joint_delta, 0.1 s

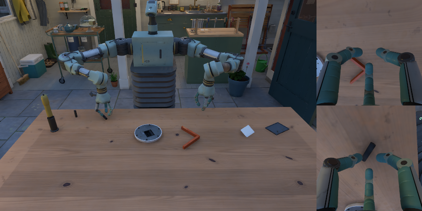R joints 78 65 -96 127 -133 96 89, 366 -305 802, 0 0 -100, -59 81 0, 33, tips 0 -25 146, 21 13 146, -22 12 147. L joints 78 54 -73 104 -131 125 121, 451 292 898, -13 -7 -99, -42 91 -1, 33, tips 0 24 147, 21 -12 147, -21 -13 147. Torso joints 311. Base. Camera 1532 41 1545, -86 -1 -51, 0 100 -1

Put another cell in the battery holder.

R471493494488481475512501t500500500i500500500m500500500 L500500500500500500500501t500500500i500500500m500500500 B500500500
